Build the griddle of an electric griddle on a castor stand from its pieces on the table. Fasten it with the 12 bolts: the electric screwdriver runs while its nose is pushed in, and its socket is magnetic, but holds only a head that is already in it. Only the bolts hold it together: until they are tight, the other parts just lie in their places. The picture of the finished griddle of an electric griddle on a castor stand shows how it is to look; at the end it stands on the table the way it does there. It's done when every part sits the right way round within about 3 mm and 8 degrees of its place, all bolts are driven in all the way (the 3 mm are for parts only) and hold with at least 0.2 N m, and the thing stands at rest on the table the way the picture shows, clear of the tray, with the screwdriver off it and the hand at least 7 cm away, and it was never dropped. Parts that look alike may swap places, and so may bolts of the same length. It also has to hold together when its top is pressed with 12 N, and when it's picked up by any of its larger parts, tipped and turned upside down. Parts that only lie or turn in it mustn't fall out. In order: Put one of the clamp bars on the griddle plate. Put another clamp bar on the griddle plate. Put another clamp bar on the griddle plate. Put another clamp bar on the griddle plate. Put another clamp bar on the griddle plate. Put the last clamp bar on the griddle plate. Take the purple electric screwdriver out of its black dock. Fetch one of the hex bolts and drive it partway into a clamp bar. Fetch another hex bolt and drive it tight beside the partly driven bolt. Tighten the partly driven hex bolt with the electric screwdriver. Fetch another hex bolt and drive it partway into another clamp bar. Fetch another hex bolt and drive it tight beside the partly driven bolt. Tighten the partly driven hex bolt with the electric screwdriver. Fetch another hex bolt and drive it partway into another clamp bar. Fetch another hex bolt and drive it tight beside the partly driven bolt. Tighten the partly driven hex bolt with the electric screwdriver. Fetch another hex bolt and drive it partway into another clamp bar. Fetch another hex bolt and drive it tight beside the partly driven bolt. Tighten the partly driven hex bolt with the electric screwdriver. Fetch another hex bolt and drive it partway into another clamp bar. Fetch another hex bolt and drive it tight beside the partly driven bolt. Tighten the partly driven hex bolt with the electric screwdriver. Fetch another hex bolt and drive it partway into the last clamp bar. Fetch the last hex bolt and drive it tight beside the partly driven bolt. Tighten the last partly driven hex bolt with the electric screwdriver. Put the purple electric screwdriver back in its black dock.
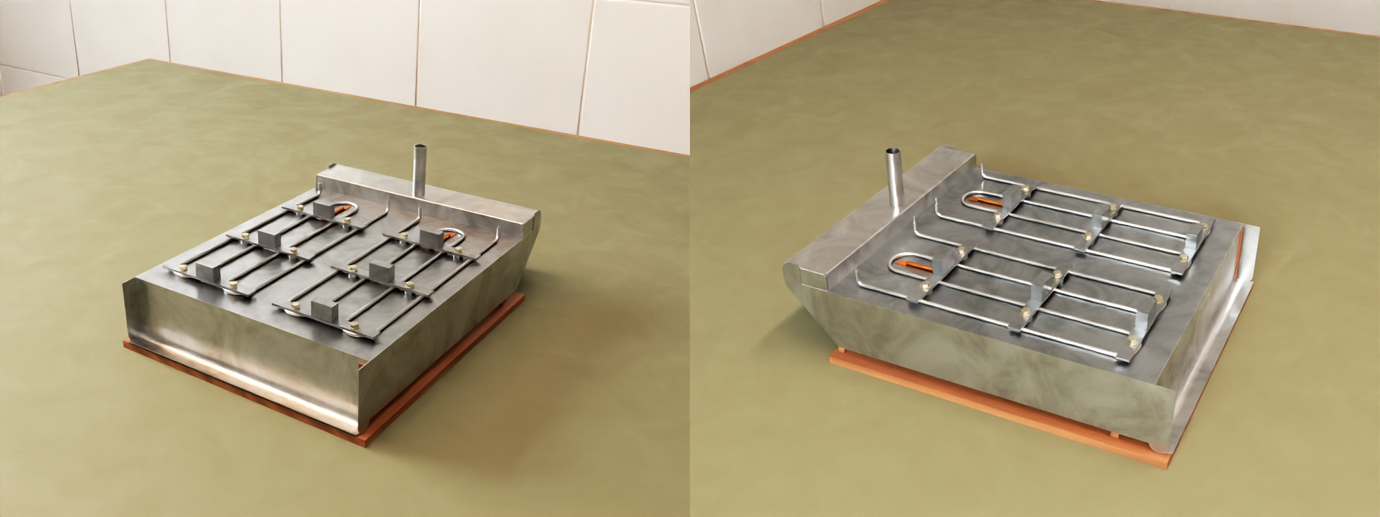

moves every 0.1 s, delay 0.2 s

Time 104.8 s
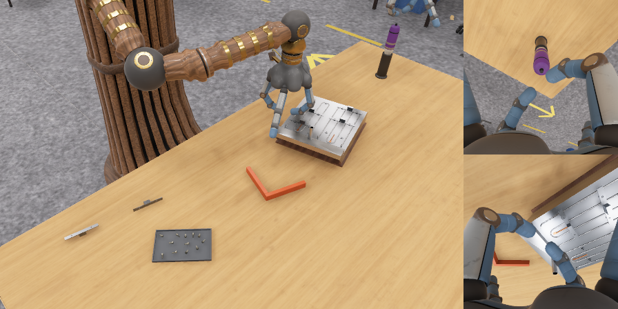C543 R542692501500600497594499466029t500476663i646500658m500525663r354500657e444635470 L656656604500600500418500443029t500524663i646500657m500476663r354500658e580603673

R460503471500493501500
R459505471500493502500e463501486
R460505471500493502500
R461504471500493501500
R460505471501493501500e461499490
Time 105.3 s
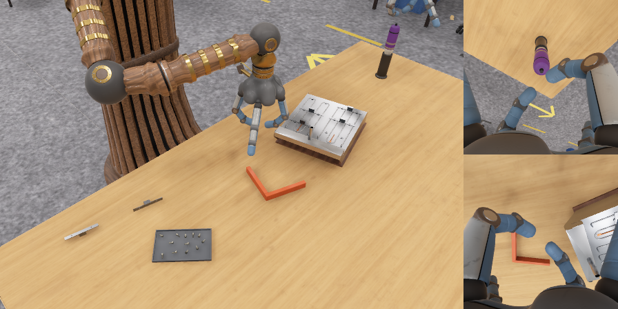C543 R521693485500600498598500480029t500476663i646500658m500525663r354500657e421638461 L656656604500600500418500443029t500524663i646500657m500476663r354500658e580603673

R459505471501493501500
R459504472500493501500
R460504472500493501500
R460503472500493501500e461493495
R458503472500493501500
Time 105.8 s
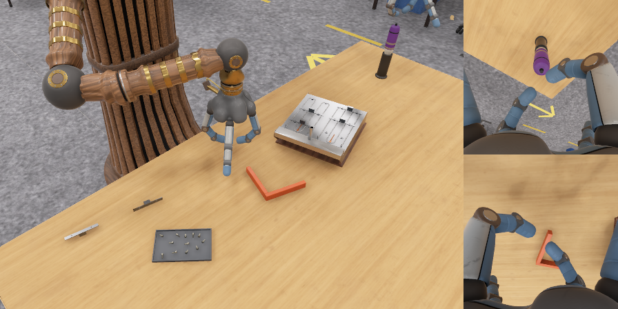C543 R499696470499600498600501494029t500476663i646500658m500525663r354500657e397638456 L656656604500600500418500443029t500524663i646500657m500476663r354500658e580603673

R459504472500493500500
R461505471501493500500
R461505471501492501500e465490499
R460504471500493501500
R460505472500493500500
